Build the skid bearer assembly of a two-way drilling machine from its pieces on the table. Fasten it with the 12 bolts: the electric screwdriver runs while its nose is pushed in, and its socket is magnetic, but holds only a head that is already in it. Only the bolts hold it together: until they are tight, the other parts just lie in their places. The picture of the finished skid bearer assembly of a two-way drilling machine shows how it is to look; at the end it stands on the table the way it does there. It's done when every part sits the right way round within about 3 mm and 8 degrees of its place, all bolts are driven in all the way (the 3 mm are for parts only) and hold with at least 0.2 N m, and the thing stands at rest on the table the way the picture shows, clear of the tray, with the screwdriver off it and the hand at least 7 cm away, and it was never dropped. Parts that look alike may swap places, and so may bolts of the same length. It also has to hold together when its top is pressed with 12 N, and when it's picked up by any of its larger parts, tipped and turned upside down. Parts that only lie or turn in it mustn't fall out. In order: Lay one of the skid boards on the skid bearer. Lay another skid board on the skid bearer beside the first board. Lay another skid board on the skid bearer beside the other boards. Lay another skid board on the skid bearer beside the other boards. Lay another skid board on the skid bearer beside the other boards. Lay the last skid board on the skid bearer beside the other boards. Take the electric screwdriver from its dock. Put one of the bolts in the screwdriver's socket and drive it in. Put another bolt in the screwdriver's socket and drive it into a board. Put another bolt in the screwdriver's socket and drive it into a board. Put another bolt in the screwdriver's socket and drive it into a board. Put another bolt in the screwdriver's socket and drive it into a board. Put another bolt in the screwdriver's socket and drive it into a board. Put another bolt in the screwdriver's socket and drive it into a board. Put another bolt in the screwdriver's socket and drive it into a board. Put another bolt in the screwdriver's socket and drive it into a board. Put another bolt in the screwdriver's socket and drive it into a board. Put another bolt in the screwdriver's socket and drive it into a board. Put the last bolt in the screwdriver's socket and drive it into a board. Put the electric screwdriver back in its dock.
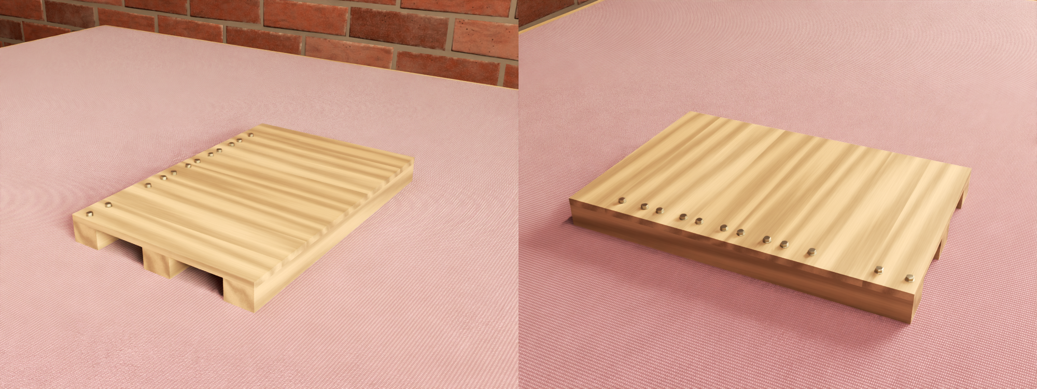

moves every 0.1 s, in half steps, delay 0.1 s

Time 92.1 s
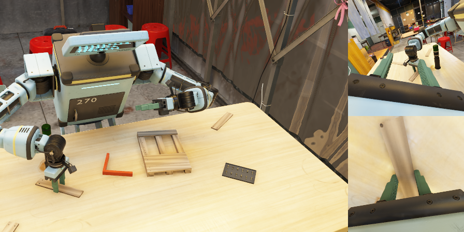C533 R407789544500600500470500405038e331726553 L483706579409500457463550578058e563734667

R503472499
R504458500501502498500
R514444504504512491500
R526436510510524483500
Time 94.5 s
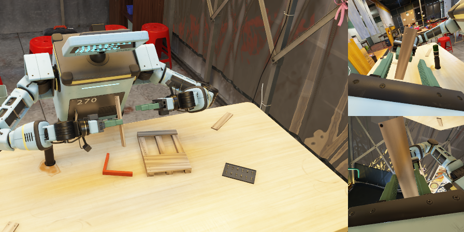C533 R467715566591500542464550579038e343735551 L483706579409500457463550578058e563734667

hold
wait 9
L500500500500500500494
L491500496
L479500493
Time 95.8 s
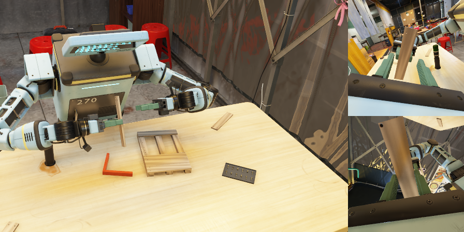C533 R467715566591500542464550578038e343735550 L483706578410500457463550578052e563734667

L465500486499502502500e495498472
L453500478
L445498475
L447498476
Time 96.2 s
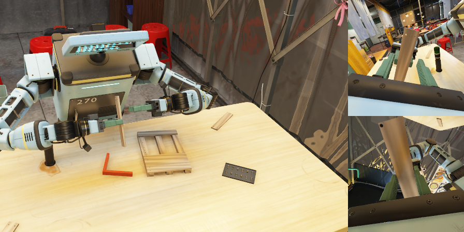C533 R467715566591500542464550579038e343735551 L475706575409499458464550579052e562734661

L458498481
L466500487
L479500493
L489500495
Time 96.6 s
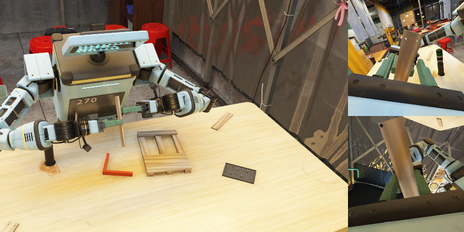C533 R467715566591500542464550579038e343735551 L466705571409499458464550579052e559733651

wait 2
L500500500500500500460
L499500502500500500460
L500500500500500500460
hold
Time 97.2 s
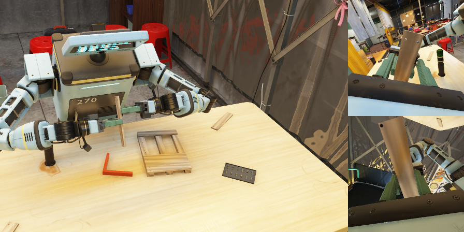C533 R467715566591500542464550579038e343735551 L465706571409499458464550579052e559733651

L500500500
hold
L500500500500500500462
hold
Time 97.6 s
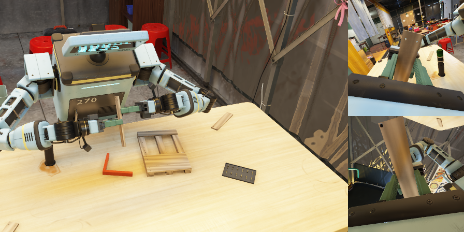C533 R467715566591500542463550579038e343735551 L465706571409499458463550579038e559733651

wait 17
R500500500500500500514
hold
hold
hold
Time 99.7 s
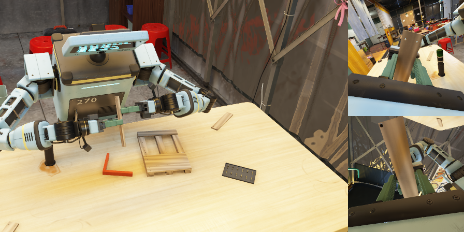C533 R467715566591500542464550579052e343735551 L465706571409500458464550579038e559733651

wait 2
R497500501
R491502496 L506502505
R481504489497500503506 L516506509
R467510476493500510500 L526518516504500502500
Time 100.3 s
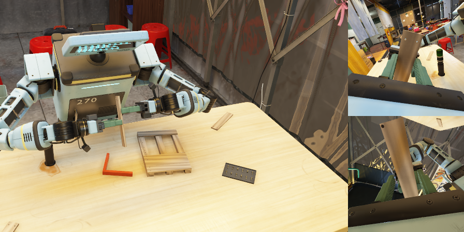C533 R465715565591502542463550578057e341735551 L467706571409500458464550579038e560733653

R454518466488498517500 L533530524505500503500
R443530452481498527500 L538548533509500504500
R436538442475498535500 L538562537514500502500
R432542433473498540500 L536576541521500492500
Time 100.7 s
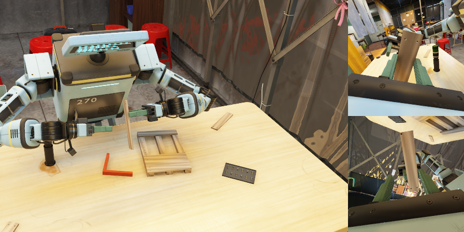C533 R455720556589520541455552572058e335730552 L474714577409500458462545581038e561737662

R428544432472496542500e478448501 L536588541529498480500
R429548430469496543500 L536598541537498462500
R430550428469494543500 L539602544544496448500
R429550425471494544500 L543604546547494436500
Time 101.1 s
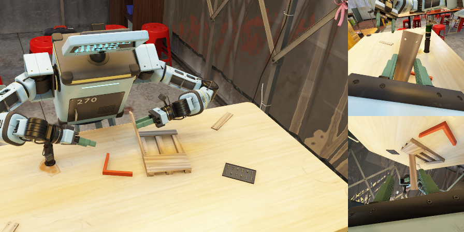C533 R440730541576554535437550559058e329719553 L481734586413528460469531590038e564732675

R429548425472494547500 L546602548549492428500
R428546427472492547500 L552600546546492424500
R428546427472492547500e514474489 L554598545542492423500e502480448
R425544428473492545500 L553594547540494424500
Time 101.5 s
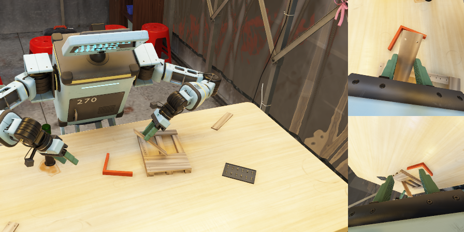C533 R423740525551582524419536546058e331714551 L492756597444579474475513596038e566721675

R423540427473492545500 L552584546536498426500
R422538425475490546500 L542570537528500438500
R424542426477490545500e519484491 L531558529521500455500
R426542426481490537500 L518542519513502471500
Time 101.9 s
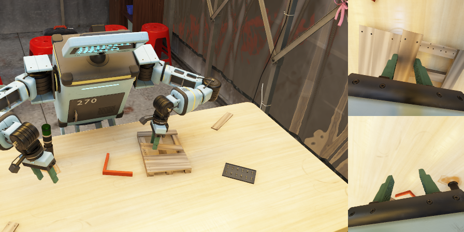C533 R404750507516598508407512535058e335709549 L503775606494600497476501597038e564722659

R430540428483490527500 L507526510507502485500
R433540430489488519500 L500512504
R437538431493488510500
R437538431496490505500
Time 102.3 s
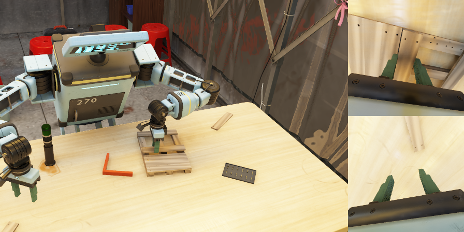C533 R389758492500600501404500527058e337710548 L504779607500600500477500597038e563724656

R436538433497490501500
R442534438498490499500e516504494
R452528447498492499500
R467520463
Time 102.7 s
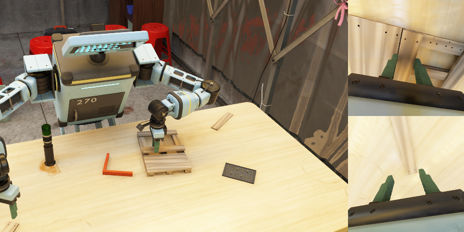C533 R376765479500600500402500521058e340712547 L504778607500600500477500597038e563723656

R478516477499496502500
R490508489 L500500500
hold
hold
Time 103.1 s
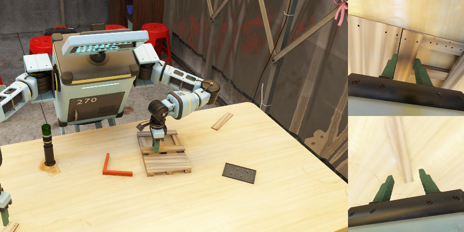C533 R373767476499600500402499519058e342713546 L504779607500600500477500597038e563723656

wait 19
L500502500
L500508500
L500514500
L500516500
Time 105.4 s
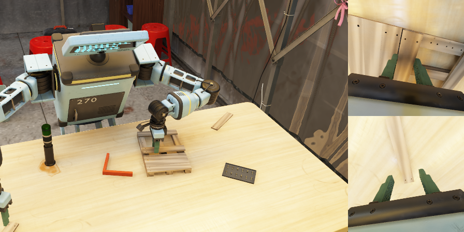C533 R373767476499600500402499519058e342713546 L504779607500600500477500597038e563724657

L500514500
L501510498
L500506496
L500502496498500499500
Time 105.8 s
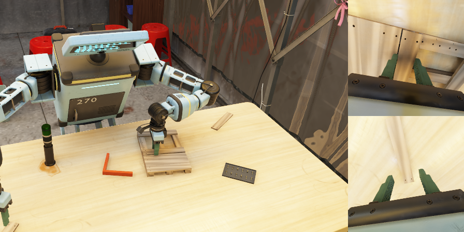C533 R373767476499600500402499519058e342713546 L504782607500600500477500597038e563725657

L499502497494500499500
L500502500492500498500
L500502500494500499500
hold
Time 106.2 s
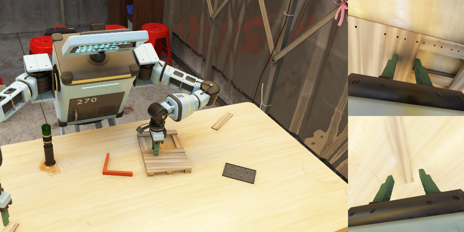C533 R373767476499600500402499519058e342713546 L504783607501600495477505597038e563726658

L500502500498500499500
hold
hold
hold
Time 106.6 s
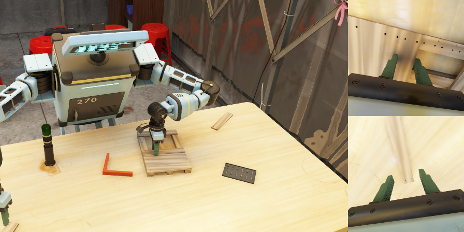C533 R373767476499600500402499519058e342713546 L504783607501600494477506597038e563726658

L500500500500500500514
L500500500500500500507
hold
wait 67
R500502500500500500494
